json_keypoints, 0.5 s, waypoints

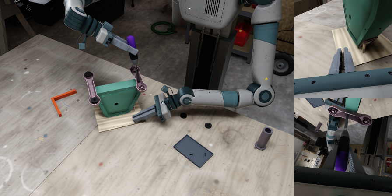R 499 -137 337, -49 66 -56, -69 -69 -21, 33. L 584 -80 22, 56 -69 -46, -78 -63 -1, 8. Base. Camera 1266 412 976, -61 -38 -70, -54 84 0
{"right": {"points": [558.1, -216.9, 404.9, 517.7, -118.9, 342.7, 480.9, -155.3, 331.7]}, "left": {"points": [516.8, 2.9, 76.7, 573.4, -88.5, 21.6, 595.0, -71.0, 21.8]}, "base": [0.0, 0.0, 0.000]}

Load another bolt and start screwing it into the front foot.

{"right": {"points": [569.4, -199.0, 409.9, 540.6, -90.8, 346.3, 475.8, -155.9, 332.7]}, "left": {"points": [516.2, 1.5, 53.3, 569.3, -86.5, -10.4, 591.8, -68.2, -10.3]}}
